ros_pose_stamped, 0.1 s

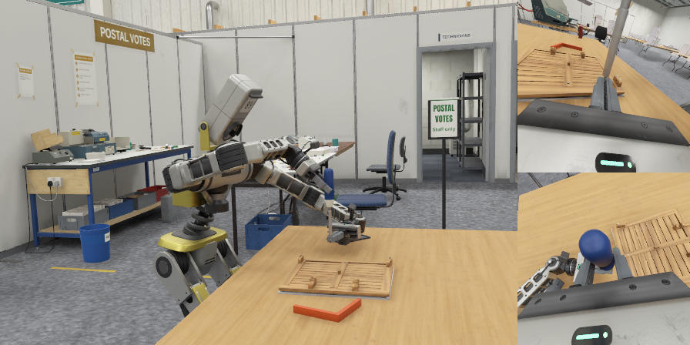R 490 46 252, 70 18 -69, 25 -97 0, 33. L 490 54 77, -1 -100 -4, -100 1 0, 2. Base. Camera 1326 -1593 529, -56 82 -12, 83 56 -4
right_pose: {position: {x: 0.4895, y: 0.0460, z: 0.2524}, orientation: {x: -0.911, y: -0.117, z: -0.393, w: 0.050}}
right_gripper: {position: 0.0328}
left_pose: {position: {x: 0.4900, y: 0.0545, z: 0.0767}, orientation: {x: 0.508, y: -0.514, z: 0.488, w: 0.490}}
left_gripper: {position: 0.0024}
base: {forward: 0.0000, left: 0.0000, turn_left: 0.000}

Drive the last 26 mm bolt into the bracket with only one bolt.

right_pose: {position: {x: 0.4881, y: 0.0460, z: 0.2469}, orientation: {x: -0.911, y: -0.117, z: -0.392, w: 0.050}}
right_gripper: {position: 0.0235}
left_pose: {position: {x: 0.4901, y: 0.0542, z: 0.0792}, orientation: {x: 0.505, y: -0.513, z: 0.490, w: 0.492}}
left_gripper: {position: 0.0049}
base: {forward: -0.0001, left: 0.0000, turn_left: 0.000}
